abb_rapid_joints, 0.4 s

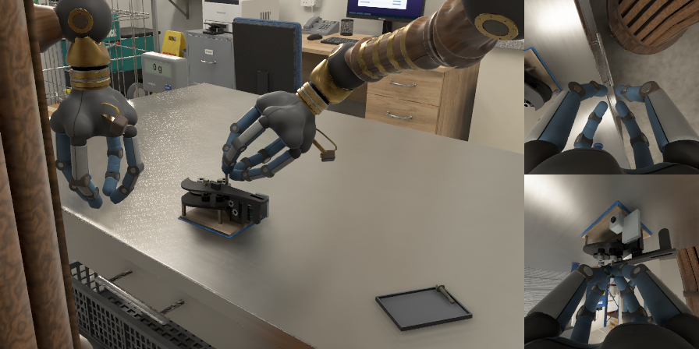R joints 66 54 -109 84 104 -63 -140, 567 -178 103, -15 72 -68, -83 29 48, 8, tips 0 -8 179, 11 2 179, 1 19 178, -16 -1 178. L joints 52 34 -114 118 31 -101 71, 404 15 108, 0 0 -100, -100 3 0, 29, tips 0 24 179, 24 0 179, 0 -24 179, -23 1 179. Torso joints 513. Base. Camera -404 -375 488, 92 14 -37, 15 -99 1
T_ROB_R: MoveAbsJ [66.2,53.5,-109.0,84.4,103.8,-63.2,-140.0], vmax, fine, tool0;
T_ROB_R: g_MoveTo 7.9;
T_ROB_R: Set_thumb [0.0,-8.5,178.8];
T_ROB_R: Set_index [11.5,2.0,179.2];
T_ROB_R: Set_middle [1.0,19.0,178.2];
T_ROB_R: Set_ring [-16.4,-1.1,177.9];
T_ROB_L: MoveAbsJ [51.9,33.7,-113.6,117.6,31.0,-100.8,70.6], vmax, fine, tool0;
T_ROB_L: g_MoveTo 28.6;
T_ROB_L: Set_thumb [0.0,24.1,179.1];
T_ROB_L: Set_index [23.9,0.4,178.6];
T_ROB_L: Set_middle [0.0,-24.1,178.9];
T_ROB_L: Set_ring [-23.4,0.5,179.0];
Set_torso [512.6];
Set_base [0.0,0.0,0.0];

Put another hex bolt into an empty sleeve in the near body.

T_ROB_R: MoveAbsJ [66.0,53.2,-109.0,83.8,103.7,-63.2,-140.4], vmax, fine, tool0;
T_ROB_R: g_MoveTo 0.0;
T_ROB_R: Set_thumb [0.0,-5.9,177.4];
T_ROB_R: Set_index [6.5,-0.3,176.5];
T_ROB_R: Set_middle [-0.1,16.9,177.3];
T_ROB_R: Set_ring [-14.3,0.0,176.9];
T_ROB_L: g_MoveTo 28.3;
T_ROB_L: Set_thumb [0.0,24.0,179.2];
T_ROB_L: Set_index [24.3,0.3,178.8];
T_ROB_L: Set_middle [0.0,-23.9,179.2];
T_ROB_L: Set_ring [-23.8,0.4,179.2];
